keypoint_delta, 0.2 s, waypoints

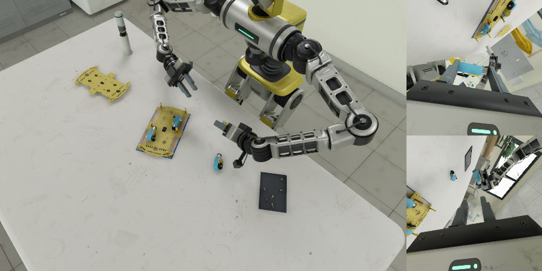R -56 887 869, 53 20 -83, 60 -77 20, 29. L 67 916 713, -50 43 75, -70 -71 -6, 63. Base. Camera 1822, -1 80 60, 100 1 0

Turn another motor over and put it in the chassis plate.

R500499500500502500500502500 L475506540486488484469471507 B500500499
